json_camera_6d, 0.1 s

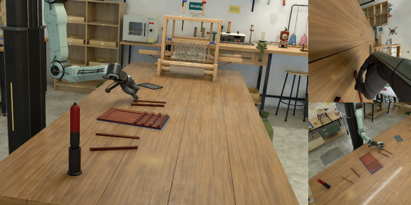R -93 -22 2036, 63 71 32, -15 -28 95, 0, tips 22 46 128, 25 67 130, 8 52 82, -13 50 73. Base. Camera 566, 7 -96 -28
{"arm": {"position": [-0.093, -0.022, 2.036], "rotation": [-0.758, 0.649, 0.071, -0.154, -0.284, 0.946], "gripper": 0.000, "thumb": [0.022, 0.046, 0.128], "index": [0.025, 0.067, 0.130], "middle": [0.008, 0.052, 0.082], "ring": [-0.013, 0.050, 0.073]}, "base": [0.000, 0.000, 0.000]}

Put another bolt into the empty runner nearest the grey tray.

{"arm": {"position": [-0.094, -0.022, 2.036], "rotation": [-0.667, 0.736, 0.112, -0.154, -0.284, 0.946], "gripper": 0.000, "thumb": [0.022, 0.048, 0.127], "index": [0.025, 0.065, 0.129], "middle": [0.008, 0.052, 0.082], "ring": [-0.013, 0.050, 0.073]}, "base": [0.000, 0.000, 0.000]}
